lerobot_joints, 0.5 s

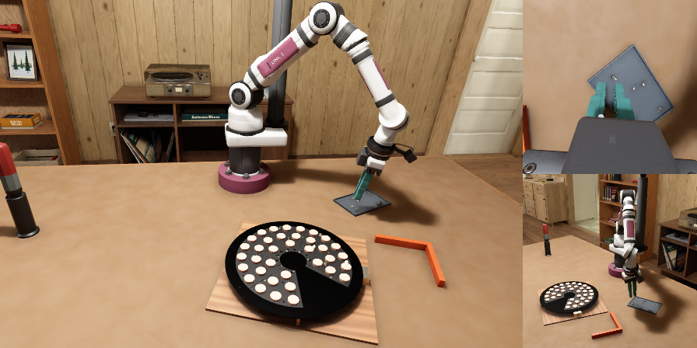R joints -51 40 102 -8 59 141, 208 299 62, -21 -9 -97, -92 37 16, 10. Camera 951 -117 520, -88 16 -46, 16 99 4
{"j1.pos": -51.1, "j2.pos": 40.1, "j3.pos": 101.7, "j4.pos": -8.0, "j5.pos": 58.9, "j6.pos": 140.9, "grip.pos": 13}

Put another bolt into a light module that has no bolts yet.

{"j1.pos": -63.7, "j2.pos": 42.8, "j3.pos": 103.8, "j4.pos": -12.4, "j5.pos": 47.2, "j6.pos": 169.0, "grip.pos": 13}
